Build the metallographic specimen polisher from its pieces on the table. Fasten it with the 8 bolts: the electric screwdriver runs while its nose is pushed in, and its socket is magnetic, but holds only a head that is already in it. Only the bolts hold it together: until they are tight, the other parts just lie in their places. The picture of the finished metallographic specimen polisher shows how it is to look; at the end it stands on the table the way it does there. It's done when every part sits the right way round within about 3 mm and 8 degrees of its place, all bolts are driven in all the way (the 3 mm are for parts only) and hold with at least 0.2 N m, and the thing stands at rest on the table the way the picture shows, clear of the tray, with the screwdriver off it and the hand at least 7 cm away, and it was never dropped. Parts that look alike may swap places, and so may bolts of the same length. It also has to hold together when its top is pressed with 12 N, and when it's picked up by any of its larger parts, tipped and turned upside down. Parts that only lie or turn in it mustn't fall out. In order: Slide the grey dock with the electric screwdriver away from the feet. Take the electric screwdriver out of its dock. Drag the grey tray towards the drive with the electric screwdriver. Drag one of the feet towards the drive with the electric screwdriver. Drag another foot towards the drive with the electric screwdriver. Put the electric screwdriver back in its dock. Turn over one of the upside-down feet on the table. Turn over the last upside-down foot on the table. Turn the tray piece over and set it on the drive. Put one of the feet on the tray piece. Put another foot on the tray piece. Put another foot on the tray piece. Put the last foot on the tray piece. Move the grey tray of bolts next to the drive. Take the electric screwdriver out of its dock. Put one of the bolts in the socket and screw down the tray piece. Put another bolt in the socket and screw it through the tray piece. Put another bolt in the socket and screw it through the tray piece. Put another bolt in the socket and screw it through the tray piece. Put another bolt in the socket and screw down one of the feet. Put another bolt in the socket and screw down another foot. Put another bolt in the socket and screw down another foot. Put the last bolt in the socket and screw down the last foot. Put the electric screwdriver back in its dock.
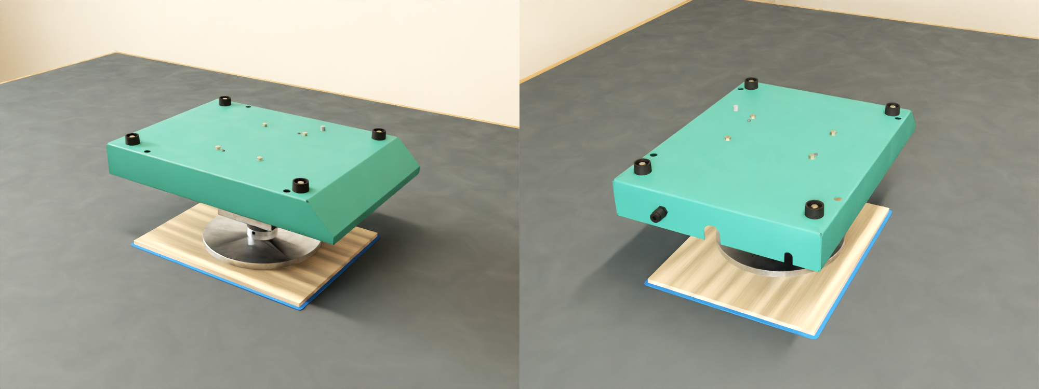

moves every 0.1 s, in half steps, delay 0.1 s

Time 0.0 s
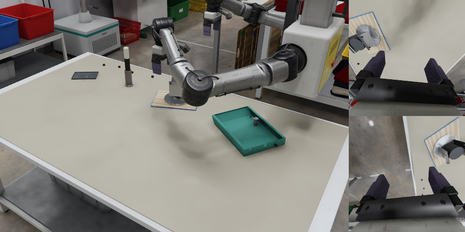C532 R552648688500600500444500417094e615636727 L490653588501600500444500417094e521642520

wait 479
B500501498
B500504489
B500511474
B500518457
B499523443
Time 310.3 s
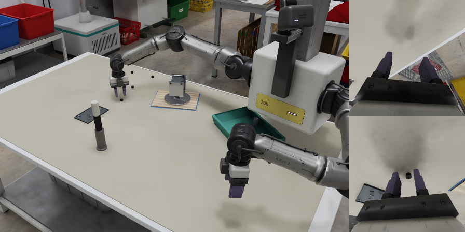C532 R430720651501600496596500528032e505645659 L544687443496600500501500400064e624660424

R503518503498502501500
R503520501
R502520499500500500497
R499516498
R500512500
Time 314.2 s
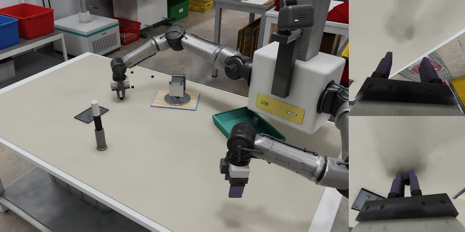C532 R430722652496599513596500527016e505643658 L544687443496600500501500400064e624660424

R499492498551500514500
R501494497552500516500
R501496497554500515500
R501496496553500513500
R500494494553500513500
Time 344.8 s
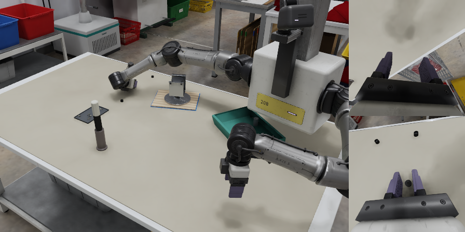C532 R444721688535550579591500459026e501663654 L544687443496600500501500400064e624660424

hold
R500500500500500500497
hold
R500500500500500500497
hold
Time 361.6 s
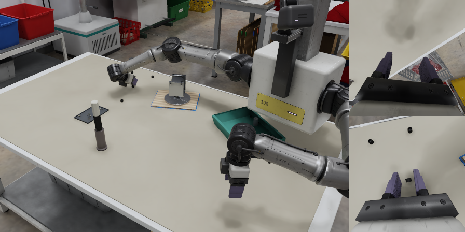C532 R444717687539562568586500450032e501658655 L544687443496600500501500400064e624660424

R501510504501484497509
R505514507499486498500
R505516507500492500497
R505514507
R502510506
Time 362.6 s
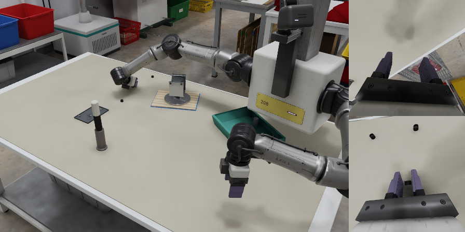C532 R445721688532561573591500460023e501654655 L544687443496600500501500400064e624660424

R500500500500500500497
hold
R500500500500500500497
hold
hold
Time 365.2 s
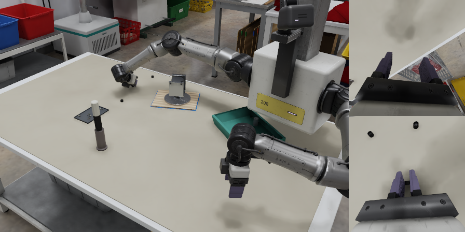C532 R445720689529568567592500460016e502649655 L544687443496600500501500400064e624660424

R501502502453500523500
R501506502451500523500
R501510502450500522500
R501510502448500522500
R501508502450500522500
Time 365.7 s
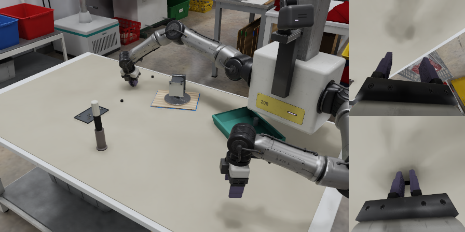C532 R445722689513594531592500460016e506637658 L544687443496600500501500400064e624660424

R500508500452500521500
R501510497460500518500
R501510497469500515500
R501510497484500508500
R501510497494500502514
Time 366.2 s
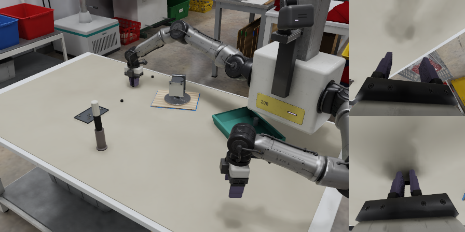C532 R445724689497600495592501460016e512638664 L544687443496600500501500400064e624660424

R500508500500500500511
hold
R500502500
hold
hold
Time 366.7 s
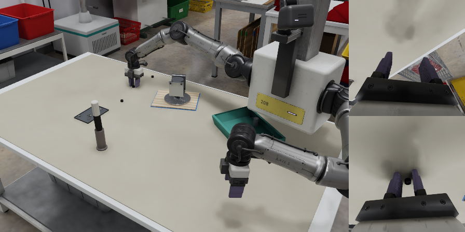C532 R445726689497600494592501460027e512639664 L544687443496600500501500400064e624660424

hold
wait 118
R500488500
R500474500
R502456499
R506442494e522464507
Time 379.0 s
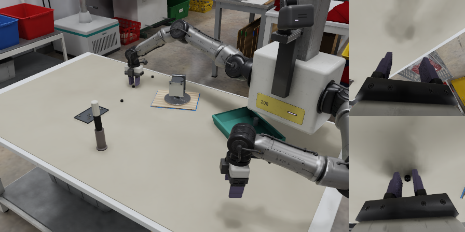C532 R445722689497600495592501460027e513638664 L544687443496600500501500400064e624660424

R521436476
R538440451
R548444437
R548444432
R546444431
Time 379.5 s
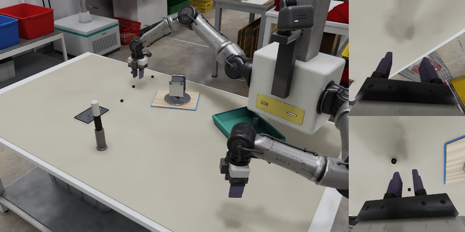C532 R453706679497600495592501460027e522621665 L544687443496600500501500400064e624660424

R546444427
R548444426497500499500e547432484
R550442430
R547444439
R540448450
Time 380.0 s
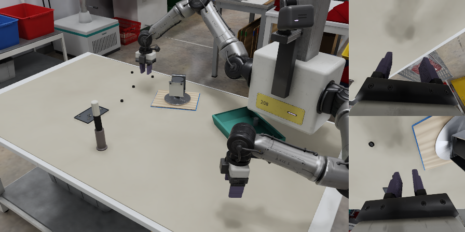C532 R466691660497600495592501460027e534601660 L544687443496600500501500400064e624660424

R526458470
R511466488
R502480499
hold
hold
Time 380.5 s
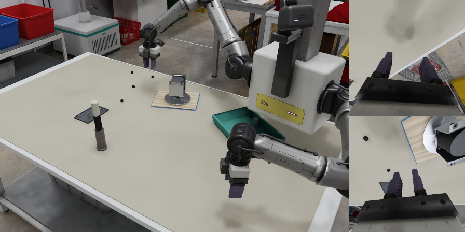C532 R470682655497600494592500460027e541593656 L544687443496600500501500400064e624660424

hold
hold
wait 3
B497499497
B487497489
B473495477
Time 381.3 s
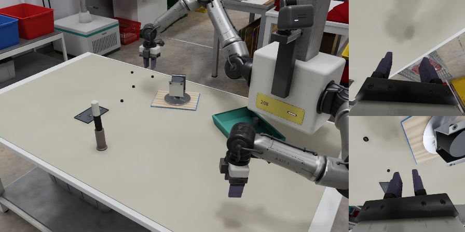C532 R471682656497600494591500459027e541593657 L543687443496600500500500400064e623660424

B460493466
B450490457
B443486451
B440483447
B441481448
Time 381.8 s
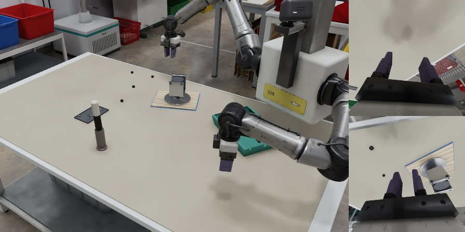C532 R501682697496600495585500447027e567593684 L542687476496600501486500401064e618660443

B445481451
B454482458
B465484467
B478489478
B489495489
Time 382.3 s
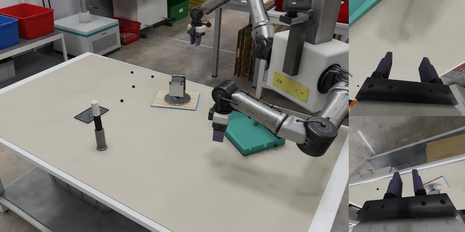C532 R536682740495600495575500434027e601593717 L542688515496600502471501404064e612660471

B493496492
B485492485
B472485472
B460477460
B451471451
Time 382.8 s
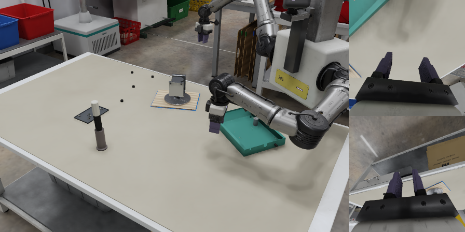C532 R550683754495600495571500429027e613593727 L541687529496600502464500407064e610660481

B448468446
B449465445
B452464447
B459466453
B467471460
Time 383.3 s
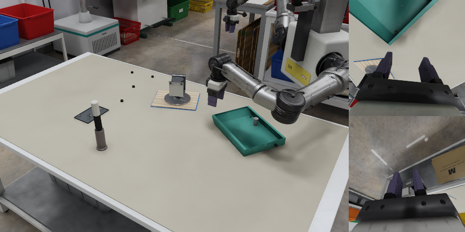C532 R599682799494600497556500417027e655593759 L547687580497600503447501415064e604660517

B477479472
B488488485
hold
hold
hold
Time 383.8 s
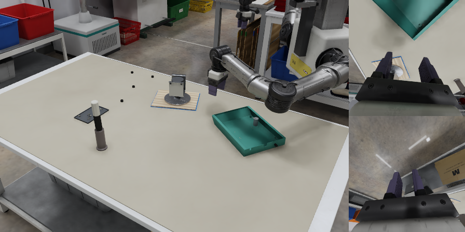C532 R617682814494600497550500413027e674593772 L549687599497600503441500419064e602660536

hold
hold
hold
hold
hold
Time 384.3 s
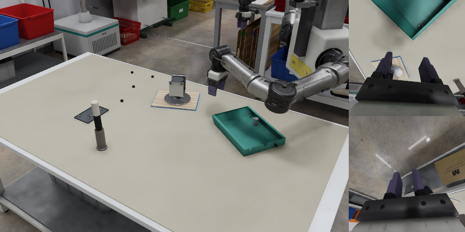C532 R617682813494600497550500413027e674593772 L549687599497600503441500419064e602660536

hold
hold
hold
hold
hold
hold
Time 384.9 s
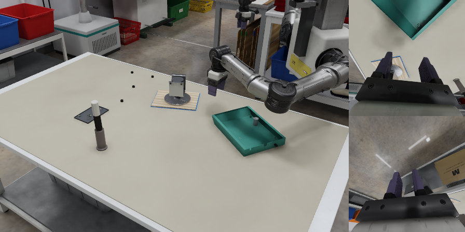C532 R617682813494600497550500413027e674593772 L549687599497600503441500419064e602660536

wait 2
L501500496500502500494
L505502483500506500500
L508506468499514498486
L514512449497522499500
L519516432497530497500
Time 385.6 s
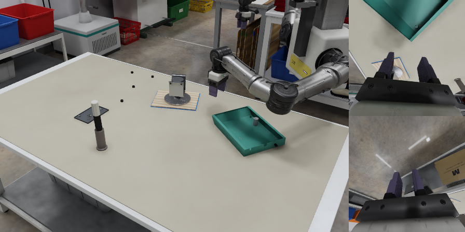C532 R617682813494600497550500413027e674593772 L550688595497600503437501422052e603660533

L524520417499536496500
L527522408499540496500
L530522403499540496500
L527520406498540494500
L522518418498536494500
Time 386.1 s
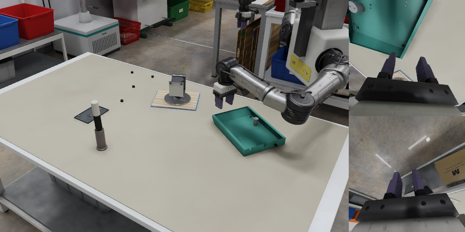C532 R617682813494600497550500413027e674593772 L556693574501600502416502446050e616663519

L516516435499528496500e538498468
L506520464499514498500
L502520487500506500500
L500512500
hold
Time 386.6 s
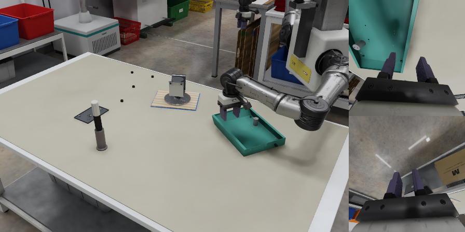C532 R617682813494600497550500413027e674593771 L560698560504600501406504465050e624664512

hold
hold
hold
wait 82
L500500500500500500497
L498508501500500500507
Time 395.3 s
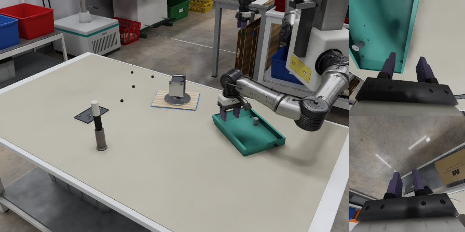C532 R617682813494600497550500413027e674593772 L560698560504600501406504465050e624664512

L498522501500500500490
L500540500499498498500
L501556502500498500488
L502560499
L503556497500500500500
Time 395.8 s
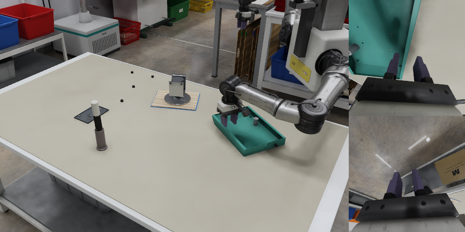C532 R617682813494600497550500413027e674593772 L560708560504600501407504464035e625668512

L501546497
L500542500500500500496
L501538502
L501534502
L501532502
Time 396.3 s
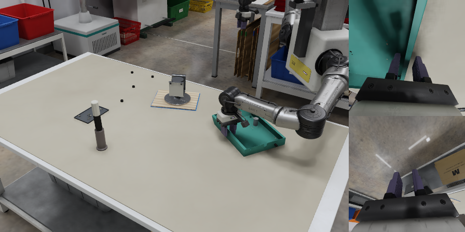C532 R617682813494600497550500413027e674593772 L560720560504600501407504464031e626674513

L501528502
L499520503
L500508500500500500503
hold
L500498500500500500469
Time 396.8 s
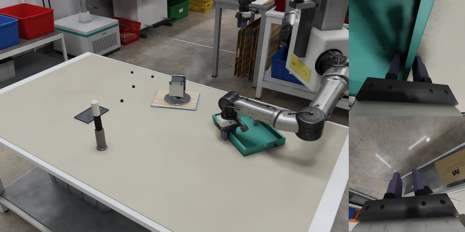C532 R617682813494600497550500413027e674593772 L560725560504600501407504464031e626676513

hold
L500500500
hold
hold
L500500500
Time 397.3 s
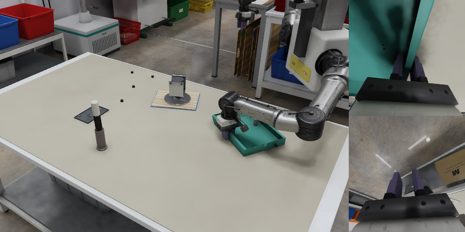C532 R617682813494600497550500413027e674593772 L560725560504600501407504464015e626676513

hold
hold
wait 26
R499500498500498500510 L500498500
R497498492499490503500 L500484500
R495496485496480506532 L501468502
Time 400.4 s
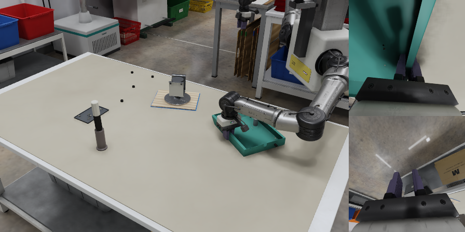C532 R617682813494600497550500413027e674593772 L560725560503600500407503464010e626676513

R493494473494464508500 L501450502e493474498
R488492460491448511539 L501438502502498493500
R483488445489432517500 L499436504505490490500
R480488435488420521500 L499442509508482487500
R478488431490412527500 L501462515512474481500
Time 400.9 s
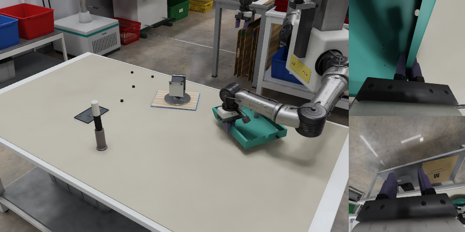C532 R614680805488598487579501439053e683598774 L560713561504600501408504461010e625671513

R478488429492412530500 L501476521517466475500
R474486426493412534500 L502484529522458473500
R473486423494412536500e533572533 L502482537527452474500
R476486424495414540500 L506480542529452475500
R478486423496416544500 L510480547534450477500
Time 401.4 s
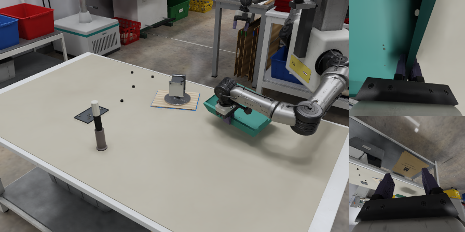C532 R608677786480592467596526513066e694614780 L561707568518596520429527435010e622671515

R479486422497418546500 L511480556536450481500
R481484422497418547500 L510476560537452485500
R478482425499420551500 L508474567541452490500e524520485
R476482426499422553500 L505474570542452494500
R474482420500424555500 L502474571539454497500
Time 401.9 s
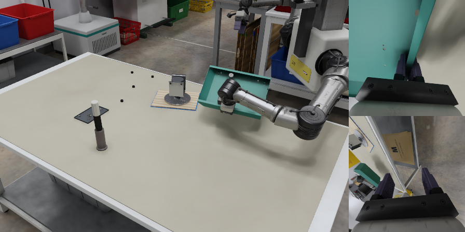C532 R603673765475581447543558569066e696632787 L563702583513583555470556423010e626676513

R470480415501424559500 L500474566536460500500
R468482414502426561500 L499478553528470503500
R467482412502428561500 L500480536522480503500
R470482409503430563500 L500488517
R472478408503430564500
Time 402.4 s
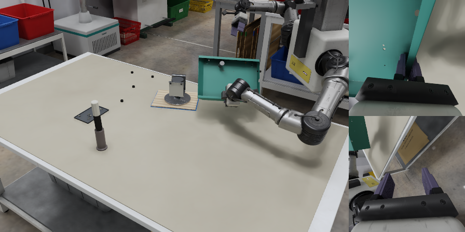C532 R595668743477569431458557571066e684647794 L563697598491567574496574433010e629680512

R472476408501432565500 L500494500505500502500
R473474405502434567500
R473474404502434567500
R472476400505436568500 L499496498507500502500
R468476401504438566500
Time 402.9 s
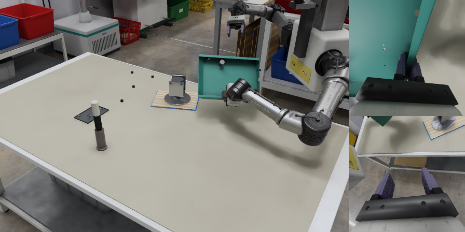C532 R588661718486560421404511525066e662654797 L564697598490565575496575434010e630681512

R468476401505440564500
R470480400505442562500
R471484398506446561500e379488464
R473484397508448559500
R471482398509450556500
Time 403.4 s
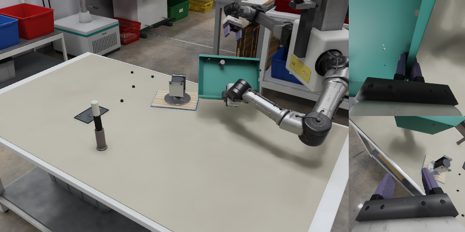C532 R581656691496558419415455472066e629654791 L564697598490564576495576435010e630681511

R470482400510452552500e383484433
R470478400511456549500
R468476403513460549500
R465474404514462546500
R464476402515464543500
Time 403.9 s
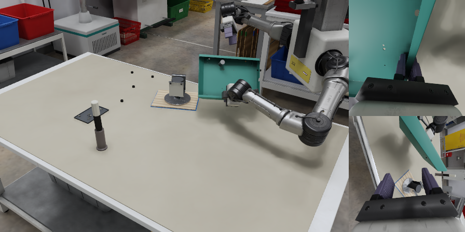C532 R573650664501565424464429439066e599648772 L564697598489564576495576435010e630681511

R464478402516468541500e427460398
R471484411514474535500
R478488423514480529500
R485500446508488518500
R491510467503496509500
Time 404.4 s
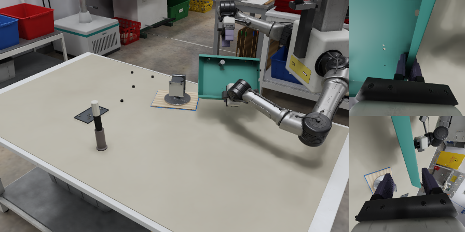C532 R565646640497575434508434425066e581639746 L563697598489564576495576435010e630681511

R495510487501500504500
hold
L498496501
hold
hold
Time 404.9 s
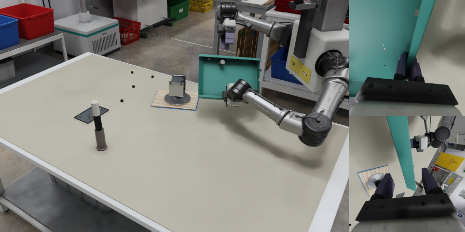C532 R564647636495576435512436424066e579639742 L564697598489564576495576435010e630682511

hold
hold
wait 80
R498504494
R497514486
R497524478500500500497
